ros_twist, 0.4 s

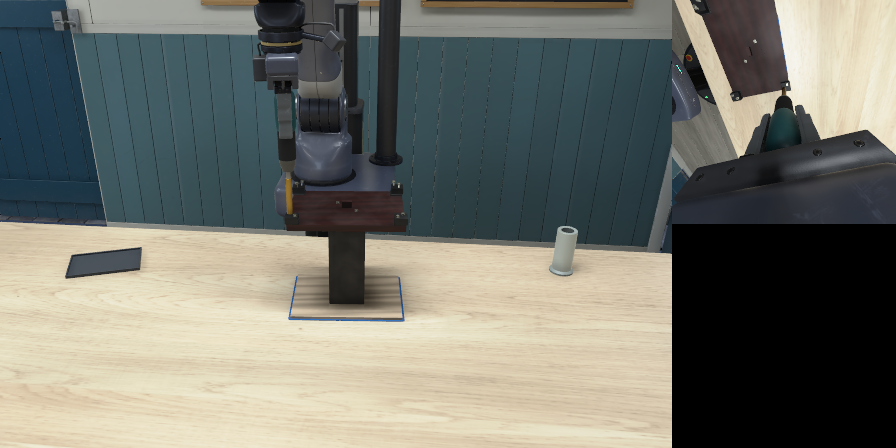R 548 10 358, 1 1 -100, 98 18 1, 34. Base. Camera 1507 201 649, -90 -10 -43, -11 99 -1

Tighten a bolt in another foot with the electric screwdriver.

twist: {linear: {x: -0.044, y: 0.001, z: 0.054}, angular: {x: 0.00, y: 0.00, z: 0.00}}
gripper: {position: 0.000}
cmd_vel: {linear: {x: 0.000, y: 0.000}, angular: {z: 0.000}}
